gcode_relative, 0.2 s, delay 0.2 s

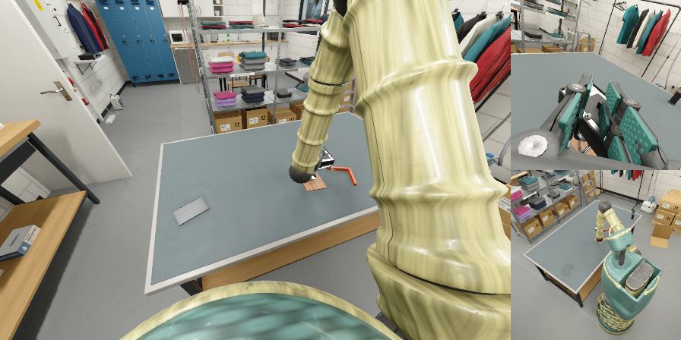R 716 -413 238, 71 -68 -18, -69 -73 0, 20. Base. Head -10 42. Camera 133 -18 699, 73 -13 -67, -17 -99 0

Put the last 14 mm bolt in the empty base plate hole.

G91 G1 X0.1 Y-0.7 Z-0.3
